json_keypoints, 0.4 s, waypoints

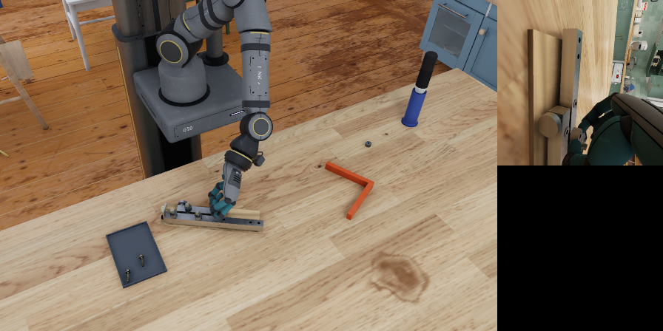R 477 -120 38, -24 -66 -71, 94 -34 -1, 5, tips 14 27 90, 15 52 91, 5 38 54. Base. Camera 1116 -384 846, -62 36 -70, 49 87 1
{"arm": {"points": [506.5, -40.1, 123.3, 465.4, -115.3, 38.4, 489.0, -123.9, 38.2], "thumb": [14.4, 26.9, 90.3], "index": [15.0, 51.5, 91.3], "middle": [5.2, 37.7, 53.9]}, "base": [0.0, 0.0, 0.000]}

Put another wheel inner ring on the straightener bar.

{"arm": {"points": [507.0, -41.2, 120.7, 468.5, -117.2, 35.6, 487.4, -124.0, 35.5], "thumb": [14.7, 30.7, 89.0], "index": [15.5, 47.9, 90.3], "middle": [5.2, 37.2, 54.5]}}
